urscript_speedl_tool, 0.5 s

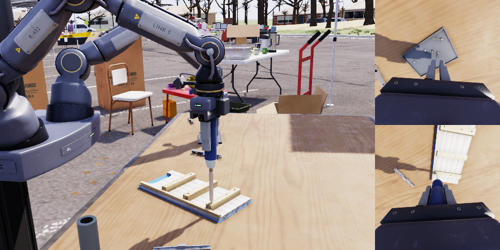R 45 283 841, -1 100 0, 51 1 86, 30. L 92 417 1478, -1 100 0, 62 0 78, 9. Base. Camera 1231, -1 27 96, 100 4 0

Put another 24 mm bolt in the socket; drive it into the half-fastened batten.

speedl(in_tool([0.000, 0.001, 0.011, 0.00, 0.00, 0.00]), a=5) # right
rq_move(255) # right
speedl(in_tool([0.000, 0.000, 0.000, 0.00, 0.00, 0.00]), a=5) # left
rq_move(234) # left
set_base([0.000, 0.000, 0.000])
